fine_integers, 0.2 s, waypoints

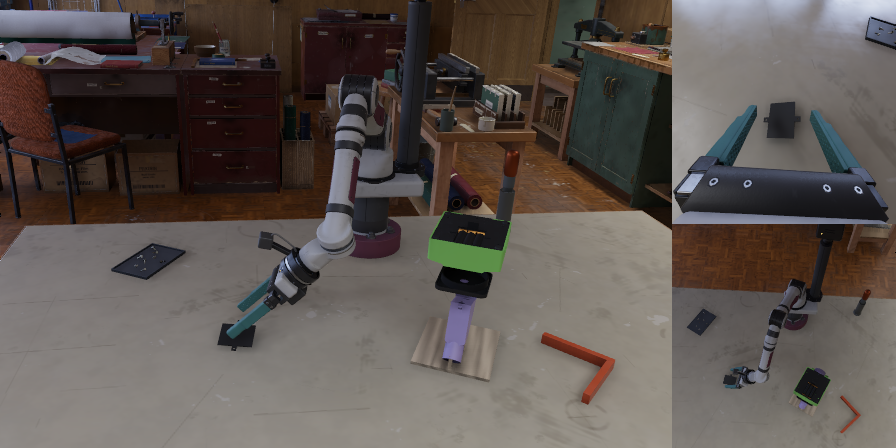R 399 -311 51, -14 -69 -71, -98 20 0, 79. Camera 1390 -289 674, -91 14 -40, 14 99 3
39878,-31118,5052,15527,-19019,6426,7898

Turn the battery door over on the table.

39652,-31159,4732,15511,-19033,6478,5098
